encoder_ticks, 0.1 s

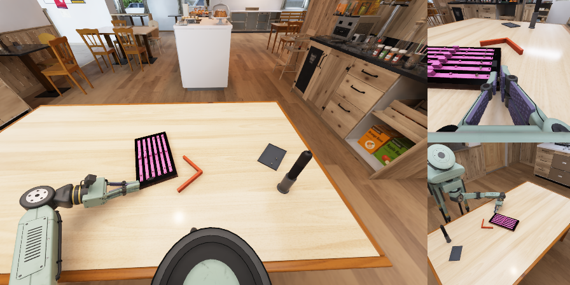R joints -112 62 78 89 49 98 83, 526 301 38, 37 -85 -36, -92 -40 0, 6. Torso joints 585. Base. Head -2 45. Camera 237 -3 557, 71 -2 -71, -4 -100 0
772,2759,2941,3058,2600,3165,2991,6,585,0,0,2048,2025,2561

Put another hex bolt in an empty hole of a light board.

767,2821,2938,3131,2655,3133,2935,4,585,0,0,2048,2025,2561
